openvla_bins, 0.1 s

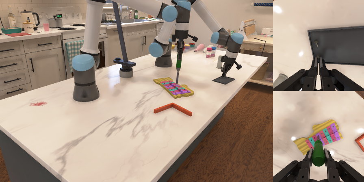R 258 -214 1274, -1 92 39, -11 39 -92, 29. L 638 -127 1538, -4 77 63, -79 36 -49, 3. Camera 516, 1 -92 -39

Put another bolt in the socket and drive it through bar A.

128 128 128 128 128 128 0 128 128 128 128 128 128 0
